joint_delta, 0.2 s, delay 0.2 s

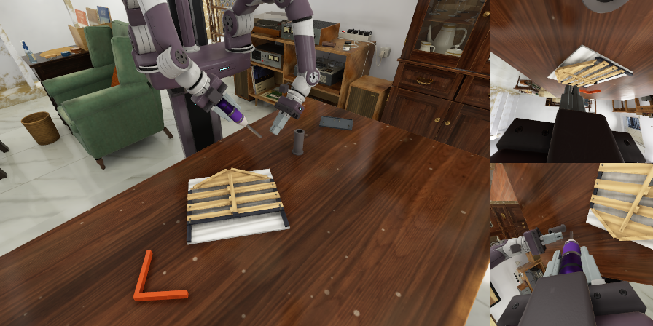R joints 0 22 32 90 58 48 -49, 474 -50 1043, 8 63 -78, 9 -78 -62, 35. L joints 13 44 34 87 72 49 14, 458 121 911, 13 -70 -70, 99 10 8, 2. Torso joints 783. Base. Camera 1147 -329 1423, -71 33 -63, 46 89 -5

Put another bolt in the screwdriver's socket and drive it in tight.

R467478510519530512489465 L500500500500500500500498 B500500500
